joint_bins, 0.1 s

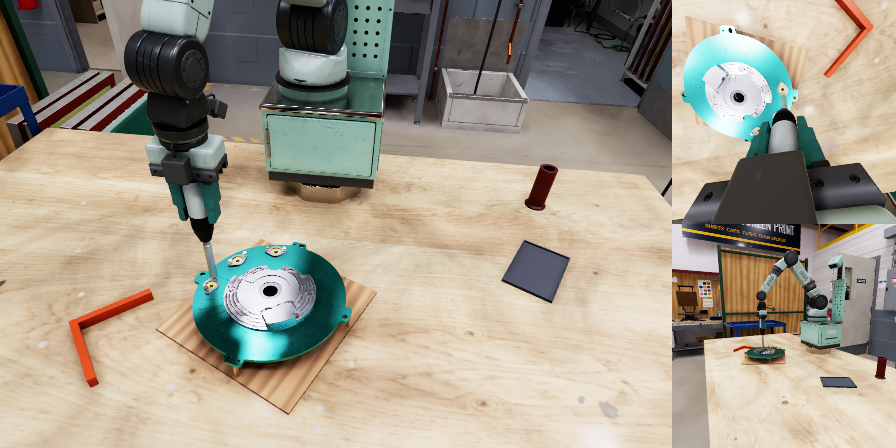R joints 15 31 -1 116 1 33 -15, 413 -146 198, -1 0 -100, -2 -100 0, 35. Camera 916 107 600, -78 -6 -62, -11 99 3

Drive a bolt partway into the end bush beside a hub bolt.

128 127 128 129 128 128 128 0
